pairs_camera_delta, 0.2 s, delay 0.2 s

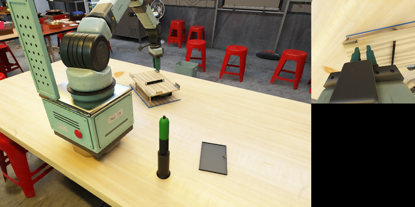R 8 -222 1269, 8 84 54, 41 47 -78, 22. Camera 579, -1 -86 -51

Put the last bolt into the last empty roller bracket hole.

position x=+26 y=+30 z=-77 rotation rx=+0.4 ry=+3.9 rz=+3.3
